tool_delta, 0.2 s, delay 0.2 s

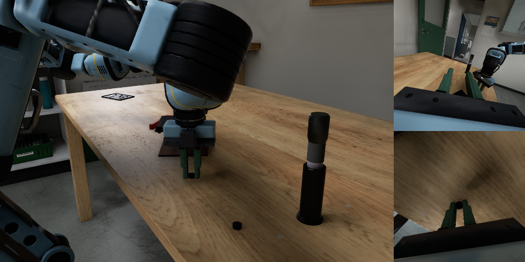R -20 330 699, 0 100 0, 99 0 -11, 16. L -52 115 989, 71 0 -70, -70 0 -71, 30. Base. Camera 356, -1 31 95, 100 2 0

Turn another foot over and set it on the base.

R500500464500500500484 L500500500500500500499 B500500500
